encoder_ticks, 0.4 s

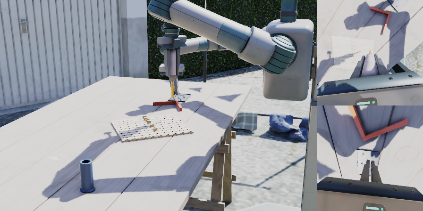R joints 80 41 -87 93 74 -102 142, 634 -327 42, -5 -29 -96, 100 -1 -5, 6. L joints 116 15 -105 102 -67 78 42, 542 -1 225, 0 0 -100, -62 -78 0, 35. Torso joints 612. Base. Camera -41 1696 618, 34 -89 -29, -94 -35 -2
2963,2515,1061,3107,2895,886,3659,6,3368,2222,848,3208,1288,2932,2529,35,612,0,0,2048

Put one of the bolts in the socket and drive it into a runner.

2948,2505,1064,3096,2879,879,3773,8,3370,2222,849,3208,1289,2933,2530,0,612,0,0,2048
